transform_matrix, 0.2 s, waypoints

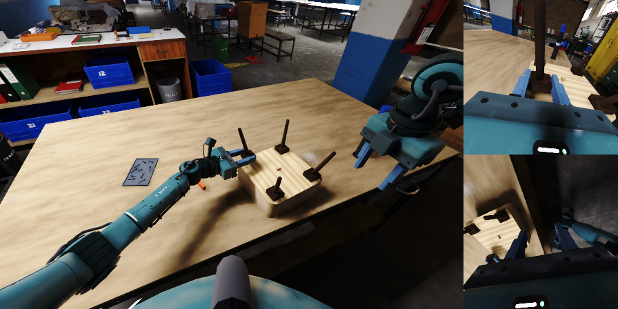R 400 -310 257, 0 0 -100, -94 -34 0, 56. L 608 -56 123, 48 -87 -8, -88 -48 1, 39. Base. Head 0 42. Camera 113 0 572, 74 0 -67, 0 -100 0
right matrix: 0.337 -0.942 0.002 0.400 -0.942 -0.337 0.005 -0.310 -0.004 -0.004 -1.000 0.257; gripper: 0.056
left matrix: 0.049 -0.876 0.480 0.608 -0.059 -0.482 -0.874 -0.056 0.997 0.015 -0.075 0.123; gripper: 0.039
base: 0.000 0.000 0.000
head: 0.001 0.735

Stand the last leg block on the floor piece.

right matrix: 0.337 -0.942 0.002 0.400 -0.942 -0.337 0.005 -0.311 -0.004 -0.004 -1.000 0.256
left matrix: 0.062 -0.876 0.479 0.608 -0.065 -0.482 -0.874 -0.056 0.996 0.023 -0.087 0.113; gripper: 0.000
head: -0.001 0.735
